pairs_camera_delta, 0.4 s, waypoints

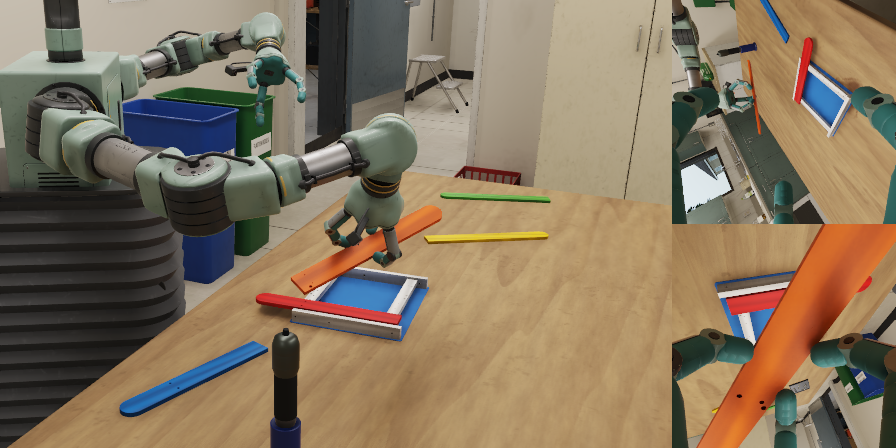R 48 35 1292, -12 63 76, -59 -66 46, 46, tips 0 -34 135, 26 16 134, -25 16 134. L -142 -273 1703, 9 78 -62, -44 59 68, 114, tips 0 66 148, 56 -32 148, -55 -32 148. Base. Camera 1421, 2 -94 -34

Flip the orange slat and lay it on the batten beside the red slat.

R: position x=-35 y=-73 z=+67 rotation rx=+19.5 ry=-17.0 rz=-22.4 grip=-14 thumb thumb_x=+0 thumb_y=+3 thumb_z=-2 index index_x=+0 index_y=-2 index_z=-1 middle middle_x=+1 middle_y=-2 middle_z=+0 | L: position x=+48 y=+41 z=-78 rotation rx=-25.3 ry=-11.5 rz=+10.5 grip=-9 thumb thumb_x=+0 thumb_y=-5 thumb_z=+0 index index_x=-4 index_y=+2 index_z=+0 middle middle_x=+4 middle_y=+3 middle_z=-1 | base forward=+0 left=+0 turn_left=+0.0
